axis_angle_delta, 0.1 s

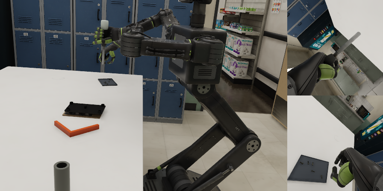R 392 -530 109, 0 1 -100, 99 -17 0, 1, tips 17 35 106, 18 59 108, 6 43 74, -10 40 66, -21 39 60. L 502 -135 321, 92 39 -5, -37 91 17, 0, tips 35 -65 102, 20 -37 69, 5 -36 69, -9 -31 66, -21 -29 65. Base. Camera 553 1269 507, -22 -92 -31, -98 21 7

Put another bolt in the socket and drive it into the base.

right position: -0.2 0.5 -1.1; rotation: 0.71 -0.10 0.69 2.2; gripper: 0.1; thumb: 0.0 0.0 0.0; index: 0.0 -0.1 -0.1; middle: 0.0 0.0 -0.1; ring: 0.0 0.0 0.0; little: 0.0 0.0 0.0
left position: 0.0 0.0 0.1; rotation: -0.43 0.90 -0.02 0.4; thumb: -0.2 -0.5 -0.3; index: 0.1 -0.8 -1.3; middle: 0.1 -0.7 -1.2; ring: -0.1 -1.1 -1.7; little: -0.2 -1.1 -1.9
base: 0.0 0.0 0.0
